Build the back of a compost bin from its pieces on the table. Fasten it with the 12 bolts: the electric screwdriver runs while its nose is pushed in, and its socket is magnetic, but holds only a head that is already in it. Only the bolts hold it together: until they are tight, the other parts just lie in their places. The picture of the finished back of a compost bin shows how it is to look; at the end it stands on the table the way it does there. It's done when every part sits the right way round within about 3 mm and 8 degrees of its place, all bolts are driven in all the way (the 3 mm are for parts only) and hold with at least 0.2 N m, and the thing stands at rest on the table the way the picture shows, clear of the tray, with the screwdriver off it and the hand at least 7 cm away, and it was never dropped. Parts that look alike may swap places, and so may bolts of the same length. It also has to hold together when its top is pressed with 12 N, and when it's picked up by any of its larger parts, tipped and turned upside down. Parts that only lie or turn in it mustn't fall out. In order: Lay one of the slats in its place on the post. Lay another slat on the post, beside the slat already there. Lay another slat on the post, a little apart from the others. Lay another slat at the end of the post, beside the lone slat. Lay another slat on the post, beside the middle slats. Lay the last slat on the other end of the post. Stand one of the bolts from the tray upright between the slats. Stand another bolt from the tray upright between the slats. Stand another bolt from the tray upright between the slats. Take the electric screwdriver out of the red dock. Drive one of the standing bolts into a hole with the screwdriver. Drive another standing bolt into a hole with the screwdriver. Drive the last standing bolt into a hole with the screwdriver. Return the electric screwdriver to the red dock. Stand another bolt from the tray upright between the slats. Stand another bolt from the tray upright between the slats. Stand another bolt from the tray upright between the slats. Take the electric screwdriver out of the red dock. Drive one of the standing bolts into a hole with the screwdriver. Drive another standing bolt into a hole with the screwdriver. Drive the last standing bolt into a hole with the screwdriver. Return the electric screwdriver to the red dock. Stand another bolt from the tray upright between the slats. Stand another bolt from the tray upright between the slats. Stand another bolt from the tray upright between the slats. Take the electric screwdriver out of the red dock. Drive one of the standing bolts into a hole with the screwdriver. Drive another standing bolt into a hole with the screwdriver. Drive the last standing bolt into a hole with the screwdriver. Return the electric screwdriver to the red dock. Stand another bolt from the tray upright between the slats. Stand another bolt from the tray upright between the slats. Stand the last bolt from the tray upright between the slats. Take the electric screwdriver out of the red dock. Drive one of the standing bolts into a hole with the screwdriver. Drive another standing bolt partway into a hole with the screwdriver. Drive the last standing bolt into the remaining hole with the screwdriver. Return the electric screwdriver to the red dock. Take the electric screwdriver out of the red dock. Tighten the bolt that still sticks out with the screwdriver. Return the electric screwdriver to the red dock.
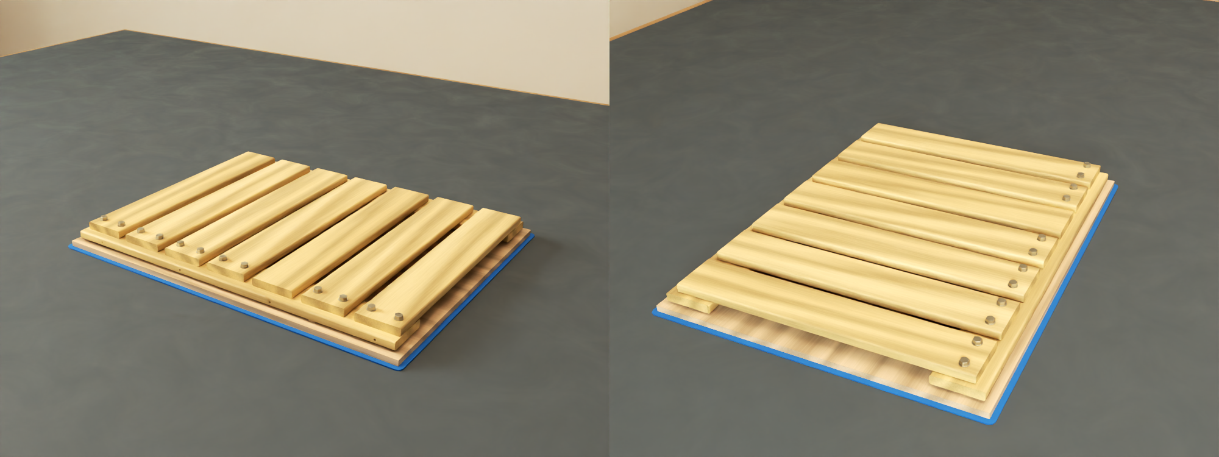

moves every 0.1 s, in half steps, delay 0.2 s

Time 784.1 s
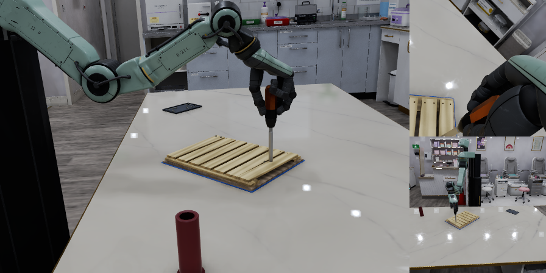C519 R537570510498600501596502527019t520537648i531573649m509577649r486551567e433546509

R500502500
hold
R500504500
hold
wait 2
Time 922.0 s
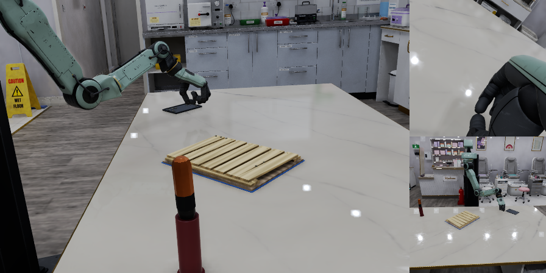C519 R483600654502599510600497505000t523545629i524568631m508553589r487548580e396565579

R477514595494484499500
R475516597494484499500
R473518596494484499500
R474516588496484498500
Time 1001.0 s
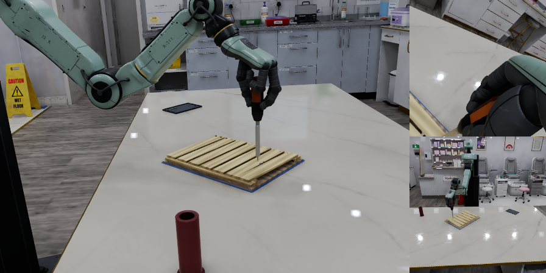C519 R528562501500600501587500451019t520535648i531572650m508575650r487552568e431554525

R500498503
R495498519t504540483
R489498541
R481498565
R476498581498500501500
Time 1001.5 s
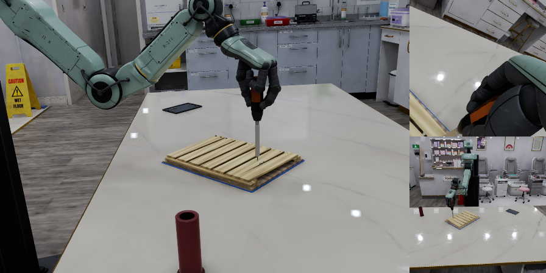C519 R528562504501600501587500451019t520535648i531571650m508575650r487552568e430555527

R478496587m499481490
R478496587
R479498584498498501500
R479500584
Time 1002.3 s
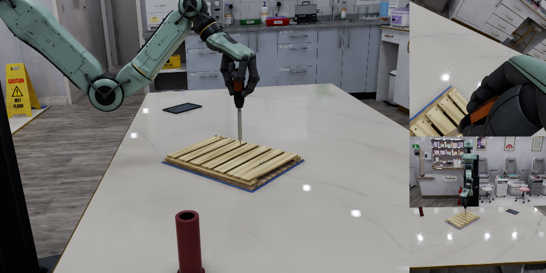C519 R519562541501600500588499452019t520535648i531571650m508575650r487552568e424561546

R483500561
R488500544
R495500524
hold
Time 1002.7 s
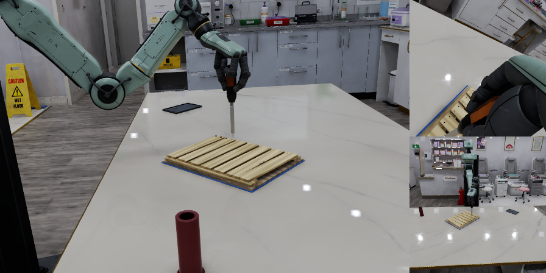C519 R515562556500600499588499452019t520535648i531571650m508575650r487552568e422561553

hold
hold
Ri497481492
hold
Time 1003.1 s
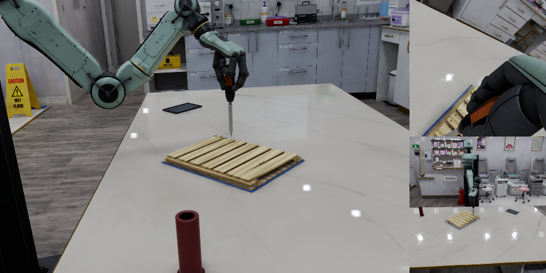C519 R514562558500600499588499452019t520535648i531571650m508575650r487552568e422561554

hold
hold
hold
hold
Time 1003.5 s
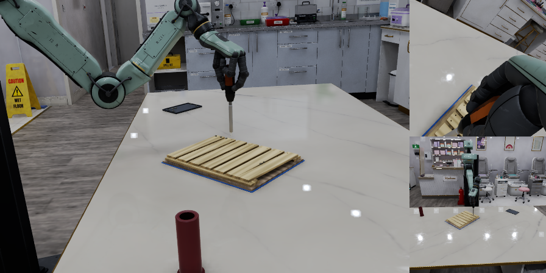C519 R514562558500600499588499452019t520535648i531571650m508575650r487552568e422561554

hold
hold
hold
hold
hold
Rt505540483
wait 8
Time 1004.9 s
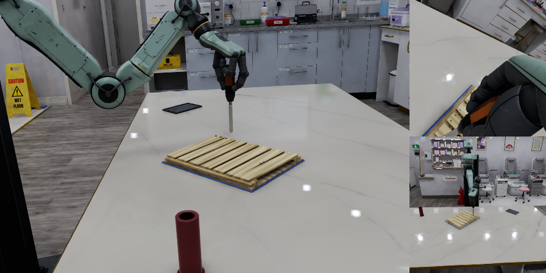C519 R514562558500600499588499452019t520535648i531571650m508575650r487552568e422561554

hold
hold
hold
Rt506540483
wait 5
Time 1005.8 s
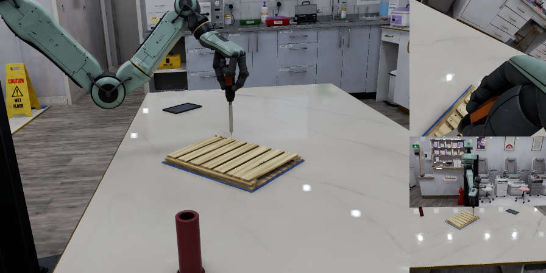C519 R514562558500600499588499452019t520535648i531571650m508575650r487552568e422561554

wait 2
R500500503
R501506512
R501510514
R502508509
R501506502
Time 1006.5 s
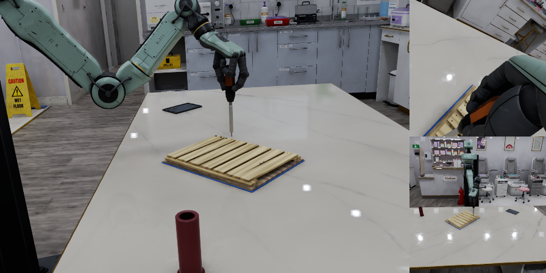C519 R515563559500600499588499452019t520535648i531571650m508575650r487552568e422561554

R500504500
R500502500
R500500500
R500500500
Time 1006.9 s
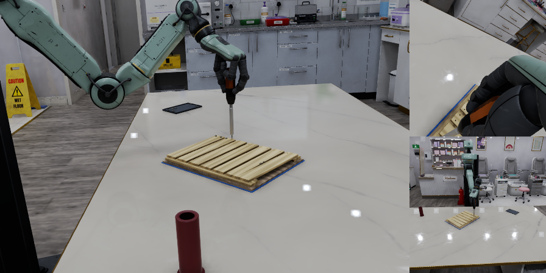C519 R515565560500600499588500452019t520535648i531571650m508575650r487552568e421562554

hold
hold
hold
hold
hold
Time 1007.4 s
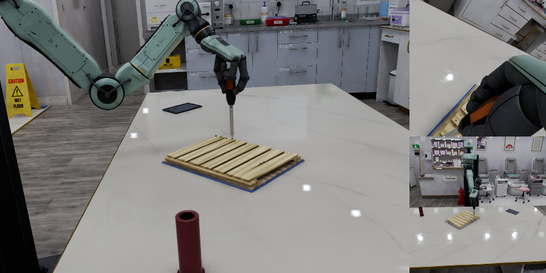C519 R515565560500600499588499452019t520535648i531571650m508575650r487552568e421562554

hold
hold
hold
hold
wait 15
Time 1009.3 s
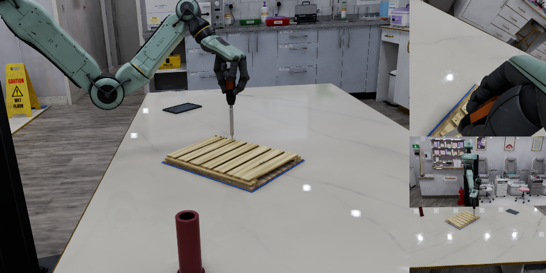C519 R515565560500600499588499452019t520535648i531571650m508575650r487552568e421562554

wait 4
R497500500
R497502500
R497502500
R499500498
hold
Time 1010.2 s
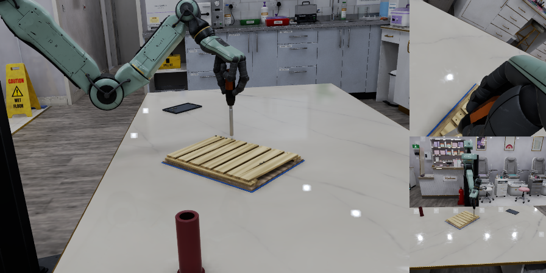C519 R515566560500600499588499452019t520535648i531571650m508575650r487552568e420562554

R500500500
R501500502
hold
R498498501
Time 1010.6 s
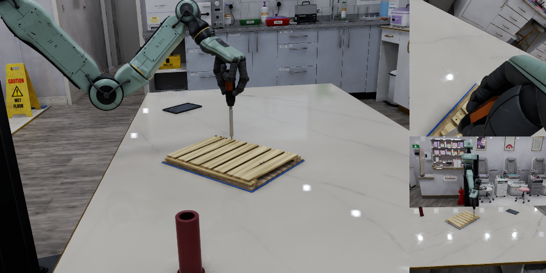C519 R515566560500600499588499452019t520535648i531571650m508575650r487552568e420562554

R496498501
hold
R498500497
hold
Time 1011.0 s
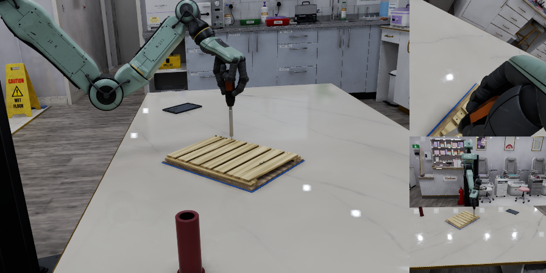C519 R514566560500600499588499452019t520535648i531571650m508575649r487552568e420563554

R500498497
R503498500
hold
R501500502
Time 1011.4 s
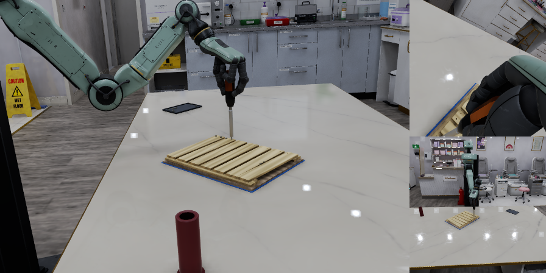C519 R515567560500600499588499452019t520535648i531571650m508575649r487552568e420563554

R500500503
Rt505540483
R496498501
R496498498
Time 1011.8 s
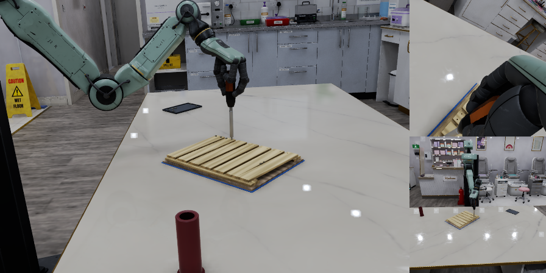C519 R515567560500600499588499452019t520535648i531571650m508575649r487552568e420563554

hold
R500500497
R500500497
R502498499
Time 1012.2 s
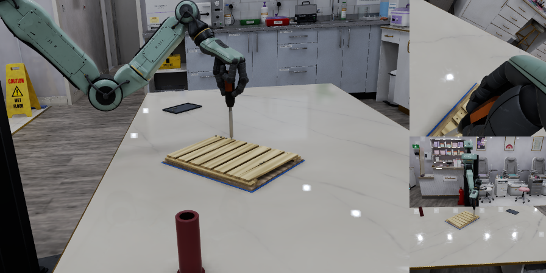C519 R514567560500600499588499452019t520535648i531571650m508575649r487552568e420563554

R503498500i496482493
R501498502
R500498503
R498498501
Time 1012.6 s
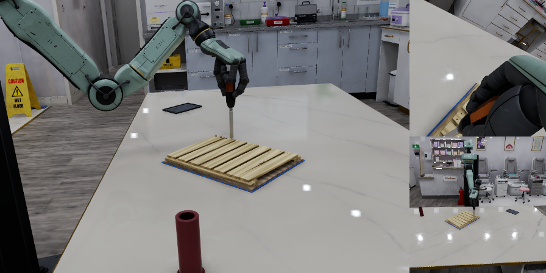C519 R515567560500600499588500452019t520535648i531571650m508575649r487552568e420563554

R497500500
hold
hold
hold
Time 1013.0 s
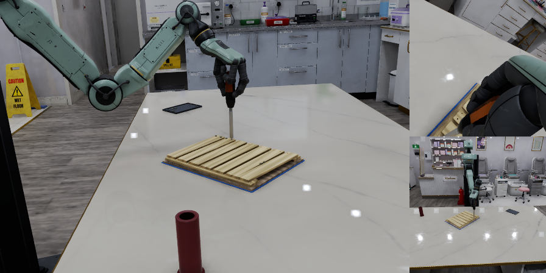C519 R515568560500600499588499452019t520535648i530572650m508575649r487552568e420563554

hold
Rt504540483
hold
hold
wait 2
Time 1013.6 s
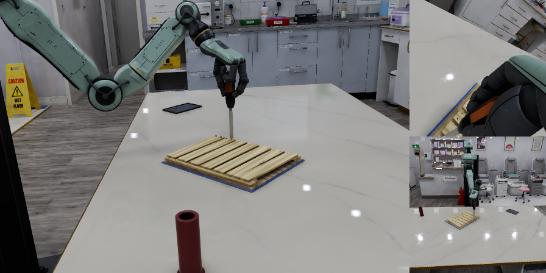C519 R515568560500600499588499452019t520535648i530571650m508575649r487552568e420563554

hold
hold
hold
hold
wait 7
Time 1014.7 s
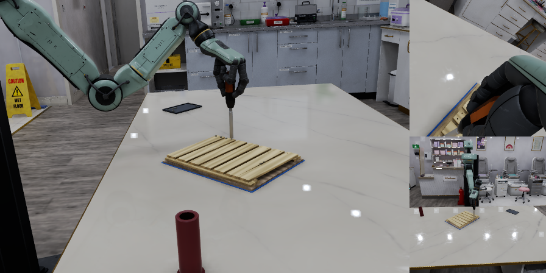C519 R515568560500600499588499452019t520535648i530571650m508575649r487552568e420563554

hold
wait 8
Rt504540482
Ri497482493
hold
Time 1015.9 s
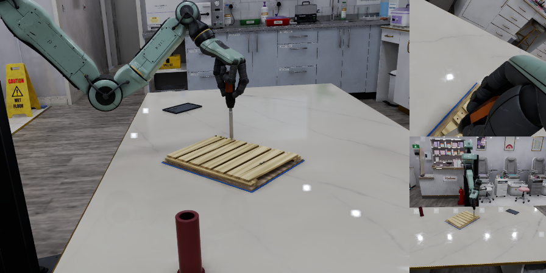C519 R515568560500600499588499452019t520535648i530571650m508575649r487552568e420563554

Rm499480491
Rt504540483
hold
hold
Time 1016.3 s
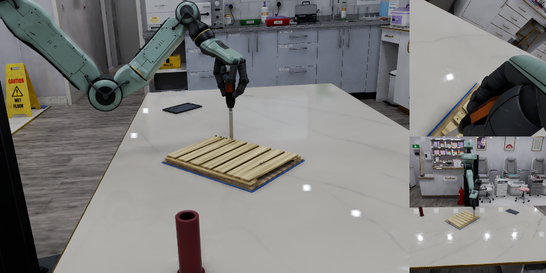C519 R515568560500600499588499452019t519536648i530572650m508576650r487552568e419563554

hold
hold
hold
hold
Rt505540483
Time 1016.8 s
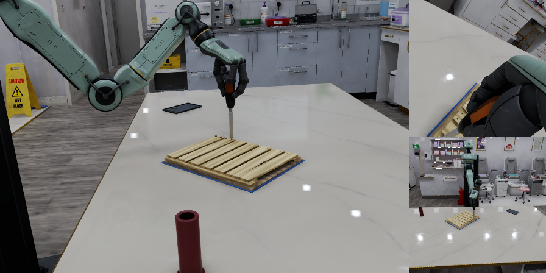C519 R515568560500600499588499452019t519536648i530572650m508576650r487552568e419563554

hold
hold
Rm499480490
R500500500
R500504500
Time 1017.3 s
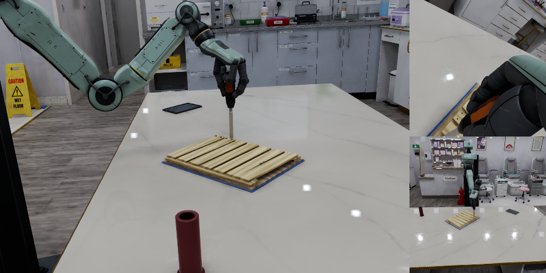C519 R515568560500600499588499452019t519536648i530572650m509576650r487552568e419563554

R499508498
R499510498
R500510500
hold
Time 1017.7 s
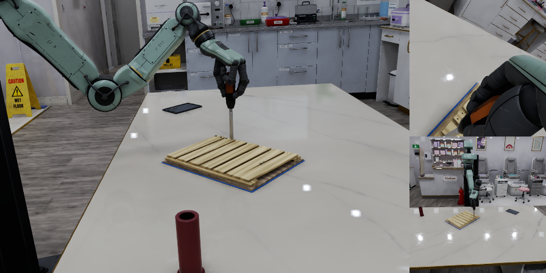C519 R515568560501600499588499452019t519536648i531571650m510576650r487552568e419563554

R500508500t506540483
hold
hold
R500510500m497479490
